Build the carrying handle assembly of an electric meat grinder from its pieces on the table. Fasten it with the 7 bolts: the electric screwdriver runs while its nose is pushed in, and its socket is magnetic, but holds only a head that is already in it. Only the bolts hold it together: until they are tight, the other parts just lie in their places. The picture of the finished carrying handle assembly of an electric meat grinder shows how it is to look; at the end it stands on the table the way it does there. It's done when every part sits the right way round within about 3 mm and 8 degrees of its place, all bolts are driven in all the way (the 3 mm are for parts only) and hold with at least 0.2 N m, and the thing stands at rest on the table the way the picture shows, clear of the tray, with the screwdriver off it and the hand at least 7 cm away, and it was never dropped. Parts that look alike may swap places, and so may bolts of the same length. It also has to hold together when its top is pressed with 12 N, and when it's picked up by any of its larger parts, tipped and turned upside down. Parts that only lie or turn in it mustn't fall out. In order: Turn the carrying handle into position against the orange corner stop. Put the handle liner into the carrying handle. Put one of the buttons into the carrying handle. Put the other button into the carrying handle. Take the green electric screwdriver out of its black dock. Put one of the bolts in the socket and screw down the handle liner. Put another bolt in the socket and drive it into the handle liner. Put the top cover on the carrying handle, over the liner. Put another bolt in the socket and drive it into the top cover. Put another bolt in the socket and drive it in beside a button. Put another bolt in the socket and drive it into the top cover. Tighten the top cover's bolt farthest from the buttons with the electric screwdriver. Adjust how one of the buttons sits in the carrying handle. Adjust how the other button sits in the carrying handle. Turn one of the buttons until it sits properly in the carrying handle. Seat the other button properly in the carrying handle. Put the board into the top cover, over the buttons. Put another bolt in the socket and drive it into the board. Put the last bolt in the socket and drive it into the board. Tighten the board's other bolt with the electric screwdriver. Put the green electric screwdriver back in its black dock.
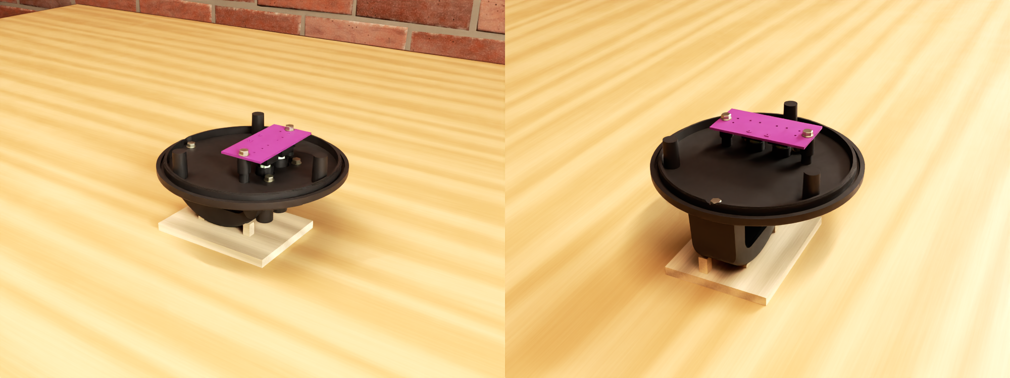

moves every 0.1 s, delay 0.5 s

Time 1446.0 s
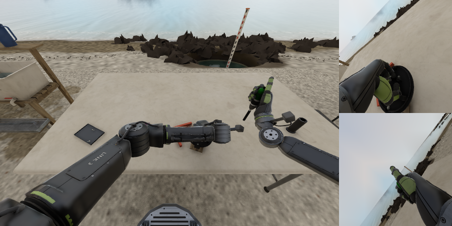C545 R585572363445480581583479551000t568594580i522547583m506536571r488535571l472543574e628575251 L543634343499600507518507402007t517469606i518438608m507457574r490460566l479461560e472581303 E500545

hold
hold
hold
hold
hold
hold
hold
hold
L499499499
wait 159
L499497499
L499494499
L499491499500501500500
L499490499500502500500
L499491499500509501500
L499494500500517501500e486493508
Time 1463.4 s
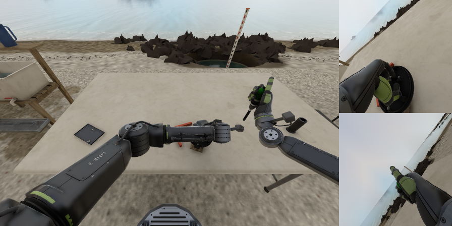C545 R585572363445480581583479551000t568594580i522547583m506536571r488535571l472543574e628575251 L543634343499600507518507402008t517469606i518437608m507457574r490460566l479461560e472581303 E500545

L499497500500523502500
L499498500500526502500
L500498500500528502500
L500498500500528502500
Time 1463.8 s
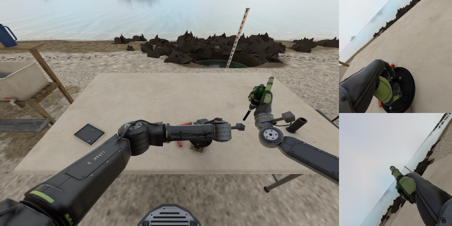C545 R585572363445480581583479551000t568594580i522547583m506536571r488535571l472543574e628575251 L543630343499600507516507401008t517469606i518437608m507457574r490460566l479461560e470580305 E500545

L500498500501528501500e480492506
L500498500501527501500
L499498500501527501500
L499499500501528501500
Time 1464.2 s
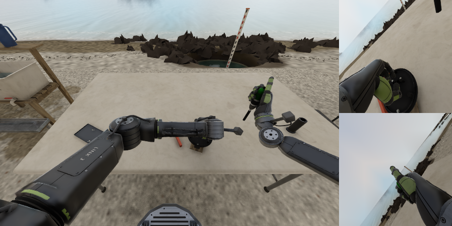C545 R585572363445480581583479551000t568594580i522547583m506536571r488535571l472543574e628575251 L543629344498600508480507402008t517469606i518437608m507457574r490460566l479461560e461577308 E500545

L499499500502528501500
L499499499502527501500
L499499499501523501500e495490503
L500501500501516500500
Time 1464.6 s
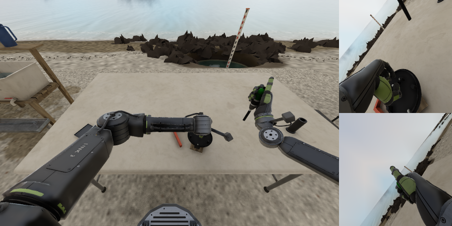C545 R584571362445480581583478551000t568594580i522547583m506536571r488535571l472543574e627574250 L543628343499600509442507419008t517469606i518437608m507457574r490460566l479461560e451573310 E500545

L499504500501509500500
L499506499
L499505499
L499504498
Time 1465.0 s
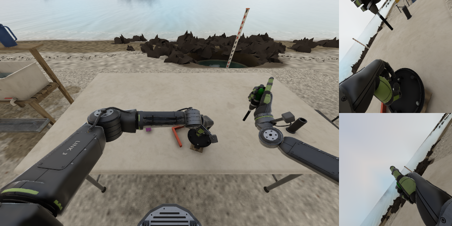C545 R584571362445480581583479551000t568594580i522547583m506536571r488535571l472543574e627574250 L543629344501599512415507448008t517469606i518437608m507457574r490460566l479461560e447570311 E500545

L499502499
hold
L499499499
hold
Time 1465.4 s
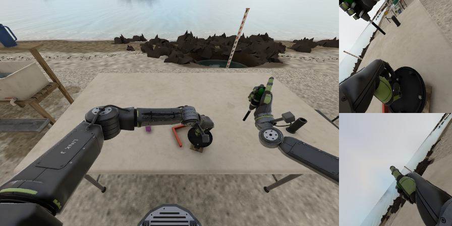C545 R584571362445480581583479551000t568594580i522547583m506536571r488535571l472543574e627574250 L543631344502599512409507459008t517469606i518437608m507457574r490460566l479461560e447571311 E500545

hold
hold
hold
hold
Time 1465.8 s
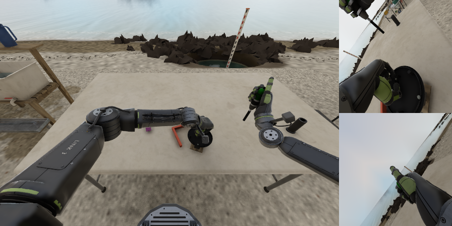C545 R584571362445480581583479551000t568594580i522547583m506536571r488535571l472543574e627574250 L543632344502599512409507458008t517469606i518437608m507457574r490460566l479461560e447571311 E500545

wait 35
L498499498
hold
L498500498
L498501498
L498501499
hold
hold
hold
hold
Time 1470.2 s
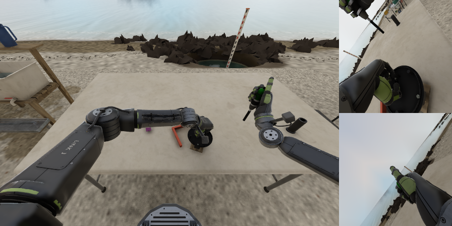C545 R584571362445480581583479551000t568594580i522547583m506536571r488535571l472543574e627574250 L543632344502599512409507458008t517469606i518437608m507457574r490460566l479461560e446572310 E500545

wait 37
Lt500495500i500505500
hold
Li500505500
Li500505500
Lt500499500i501505500
Lt500502500i500501500
